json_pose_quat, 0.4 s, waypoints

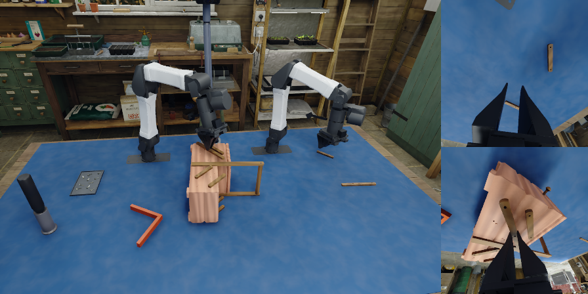R 265 -41 180, 27 21 -94, -60 80 0, 11. L 207 472 112, 4 4 -100, -31 95 2, 26. Camera 1113 -134 744, -82 14 -55, 15 99 2
{"right": {"position": [0.265, -0.041, 0.180], "rotation": [0.162, -0.311, 0.935, 0.056], "gripper": 0.011}, "left": {"position": [0.207, 0.472, 0.112], "rotation": [0.024, -0.156, 0.987, 0.015], "gripper": 0.026}}

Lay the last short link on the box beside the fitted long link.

{"right": {"gripper": 0.001}, "left": {"position": [0.152, 0.557, 0.070], "rotation": [-0.075, -0.350, 0.933, -0.028]}}
